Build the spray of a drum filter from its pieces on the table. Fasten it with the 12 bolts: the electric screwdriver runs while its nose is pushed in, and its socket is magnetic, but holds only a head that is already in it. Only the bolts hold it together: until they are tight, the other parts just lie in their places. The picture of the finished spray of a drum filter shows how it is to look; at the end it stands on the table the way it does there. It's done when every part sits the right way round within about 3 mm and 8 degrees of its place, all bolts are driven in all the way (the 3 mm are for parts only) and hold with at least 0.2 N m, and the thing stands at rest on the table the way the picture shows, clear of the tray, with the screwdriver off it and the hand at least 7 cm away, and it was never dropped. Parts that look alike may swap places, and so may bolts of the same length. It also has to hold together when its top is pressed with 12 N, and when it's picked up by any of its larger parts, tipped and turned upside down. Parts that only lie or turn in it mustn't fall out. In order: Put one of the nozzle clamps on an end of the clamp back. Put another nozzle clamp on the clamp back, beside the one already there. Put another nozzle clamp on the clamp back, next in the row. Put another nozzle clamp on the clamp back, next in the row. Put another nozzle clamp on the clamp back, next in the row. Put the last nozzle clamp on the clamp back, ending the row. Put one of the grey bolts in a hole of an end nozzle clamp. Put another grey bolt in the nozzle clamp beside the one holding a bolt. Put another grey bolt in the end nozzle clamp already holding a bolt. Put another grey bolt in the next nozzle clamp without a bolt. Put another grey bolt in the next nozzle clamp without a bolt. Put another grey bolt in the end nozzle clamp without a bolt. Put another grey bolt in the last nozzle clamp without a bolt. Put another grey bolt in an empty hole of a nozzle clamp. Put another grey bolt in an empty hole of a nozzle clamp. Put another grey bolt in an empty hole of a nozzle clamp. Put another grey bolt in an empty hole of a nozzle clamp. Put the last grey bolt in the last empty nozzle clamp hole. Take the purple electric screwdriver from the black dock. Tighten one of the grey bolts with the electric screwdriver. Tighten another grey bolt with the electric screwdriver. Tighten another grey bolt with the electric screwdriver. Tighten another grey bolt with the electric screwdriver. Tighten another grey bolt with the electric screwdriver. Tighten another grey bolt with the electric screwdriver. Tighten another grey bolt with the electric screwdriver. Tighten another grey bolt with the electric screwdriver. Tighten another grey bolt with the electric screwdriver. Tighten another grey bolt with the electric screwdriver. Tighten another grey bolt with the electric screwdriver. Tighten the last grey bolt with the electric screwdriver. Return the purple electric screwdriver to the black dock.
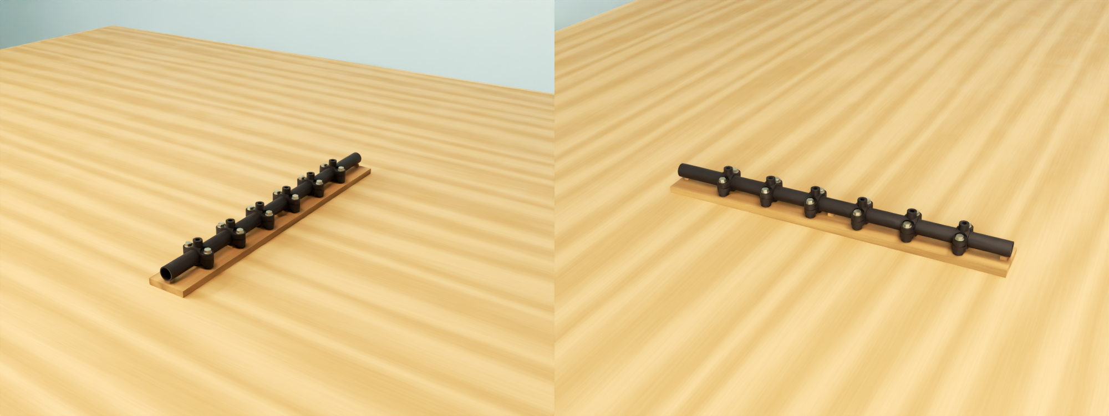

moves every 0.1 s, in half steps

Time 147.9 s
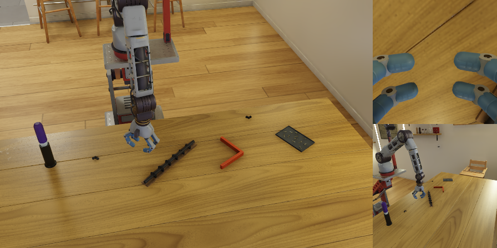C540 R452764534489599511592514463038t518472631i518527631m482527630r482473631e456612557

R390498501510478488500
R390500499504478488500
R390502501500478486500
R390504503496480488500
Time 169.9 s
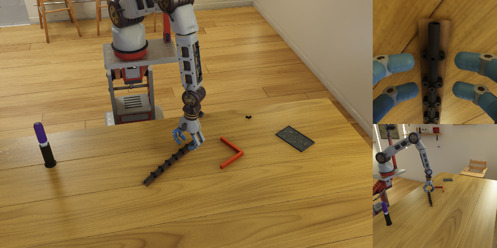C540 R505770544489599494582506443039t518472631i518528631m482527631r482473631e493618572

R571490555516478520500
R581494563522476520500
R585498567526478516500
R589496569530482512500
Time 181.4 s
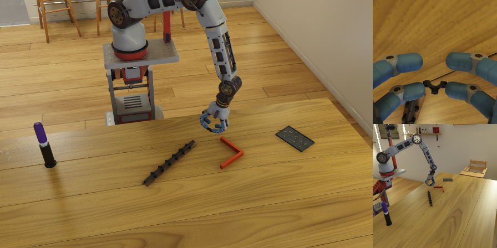C540 R528767565475597505589525461022t518481631i518519630m482519630r482481631e511621587

R411508431472522482500
R417510439480526478500
R429514451486526478500r500503499
R446516463490524482500
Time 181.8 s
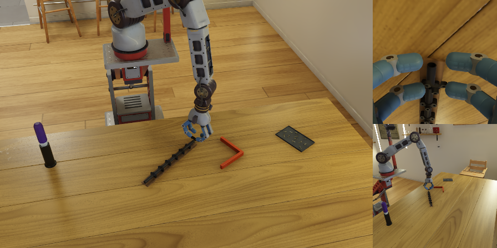C540 R511769553489599494583506444022t518481631i518519630m482519630r482481630e499617578

R464518476494518488500
R482516486498510492500
R494510494
R502504498
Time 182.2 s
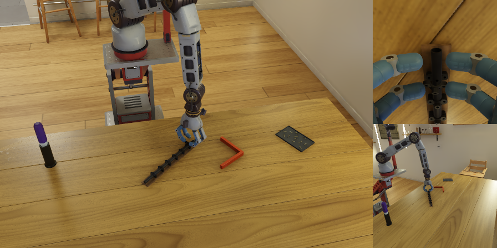C540 R507772549495600492578499437022t518481631i518519630m482519630r482481630e495618573

R502502500
hold
hold
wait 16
R500502500500496500500m500498499
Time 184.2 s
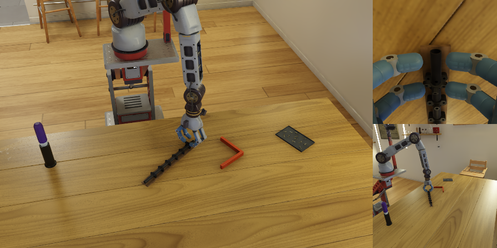C540 R507773549494600492578499437022t518481631i518519630m482519630r482481630e495618573

R500504500500490500500
R498506500500488500500m500498500r500503500
R498506500500486500500
R500506500
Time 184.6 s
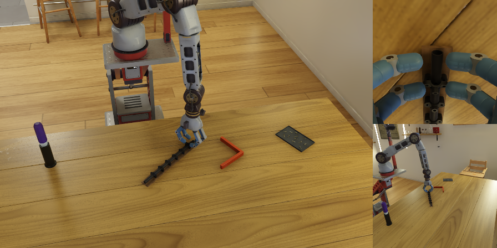C540 R507774549495600492582499443022t518481631i518519630m482519631r482481631e495619573

R500504500
R500504498r500502499
R500504498
Rm500497498
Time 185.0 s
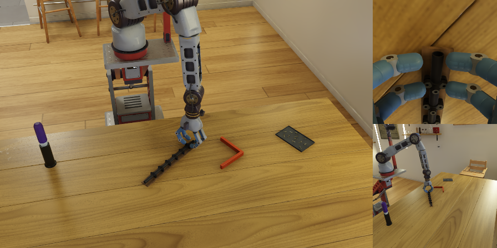C540 R507774549495600492583499444022t518481631i518519630m482519631r482481631e495620572

R500504500
Rr500502498
R500504500m500498499
hold
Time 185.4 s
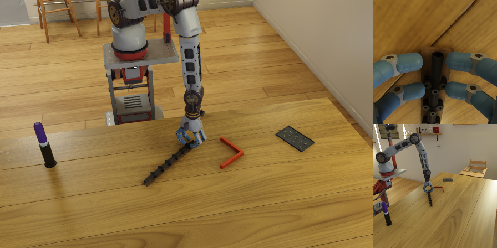C540 R507775549495600492583499444022t518481631i518519630m482519630r482481630e495620572

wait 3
Rm500498500
hold
Rr500503500
hold
hold
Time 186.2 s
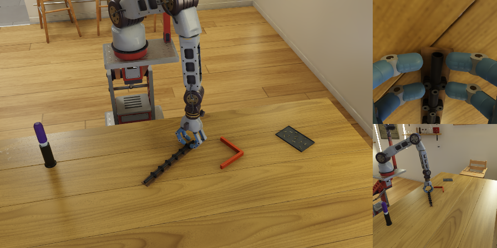C540 R507775549495600492583499444022t518481631i518519630m482519630r482481630e495620572

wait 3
Rm500498500
hold
hold
Rt500499500i500502500m500500501r500501499
Rm500501500
Rt500497500i500503500m500503500r500499499
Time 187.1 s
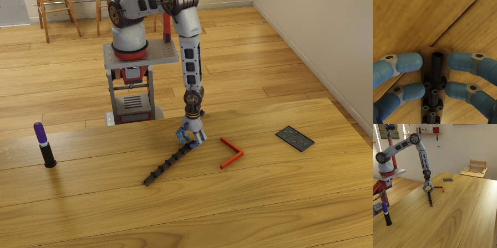C540 R507775549495600492583499444024t518480631i518520630m482519630r482481630e495620572

Rr500498500
Rm500504501
Rm500502501r500498501
Rt500498500i500502500m500503500r500496500
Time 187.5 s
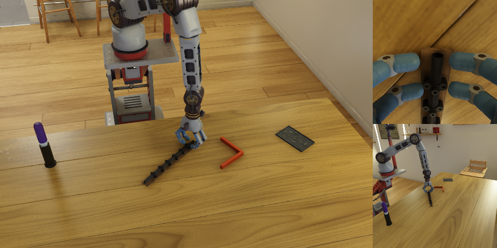C540 R507775549495600492583499444028t518478631i518522630m482522631r482479630e495621572

Rr500497500
Rt500498500i500502500
hold
Rt500497500i500503500m500502500r500497500
Rt500497500i500503500m500503500r500496500
Ri500503500
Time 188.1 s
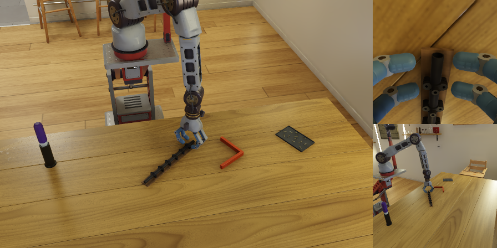C540 R507775549495600492583499444037t518473631i518527631m482527631r482473630e495621572

hold
hold
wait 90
R500488500498500500500
R500468500
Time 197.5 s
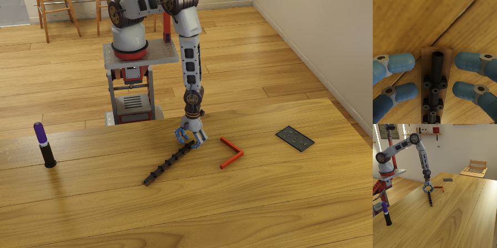C540 R507774549495599491583499444038t518473631i518528631m482527631r482472630e495620572

R500450500496498498500
R500444500496500496500
R500442500496500496500
R500440500496500496500
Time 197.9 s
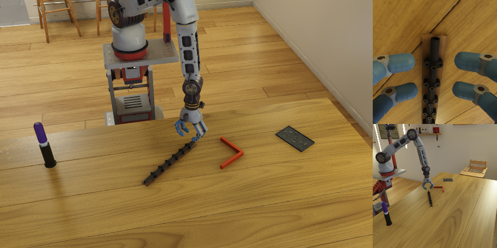C540 R507762549498599488583495445038t518473631i518528631m482527631r482472630e492610576

R500454500496500498500
R500476502
hold
R500500500
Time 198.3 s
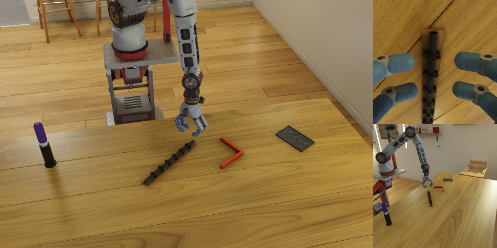C540 R507758549498599487583494445038t518473631i518528631m482527631r482472630e490605579

hold
hold
B500502500
B500509500
B500521500
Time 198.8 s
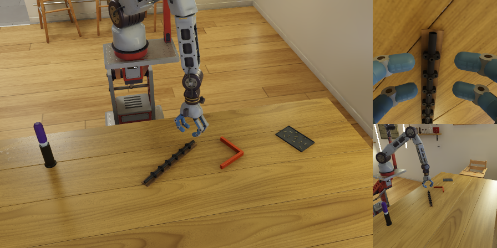C540 R508758549498599487583494445038t518473631i518528631m482527631r482472630e491605579

B500534501
B500546501
B500555501
B500563501
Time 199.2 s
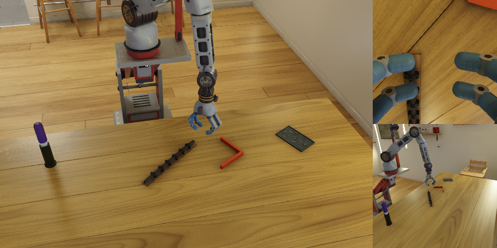C540 R525758553498599487583494445038t518473631i518528631m482527631r482472630e508605583

B500568501
B500571501
B501571501
B501569501
